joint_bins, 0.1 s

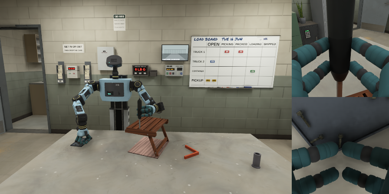R joints 64 16 -77 50 67 -78 -110, 578 -142 8, 0 0 -100, -81 59 0, 3, tips 19 -10 109, 19 9 109, -19 10 109, -19 -10 109. L joints 34 33 0 72 104 -51 23, 684 316 309, 78 -62 0, -62 -78 0, 21, tips 19 19 130, 19 -18 130, -19 -18 130, -19 19 130. Torso joints 689. Base. Camera 1825 425 625, -98 -6 -18, -6 100 0

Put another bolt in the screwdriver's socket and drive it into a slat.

128 128 128 128 128 128 128 7 128 128 128 128 128 128 128 128 128 128 128 128 128 128 128 128 128 128 128 14 128 128 128 128 128 128 128 128 128 128 128 128 128 128 128 128
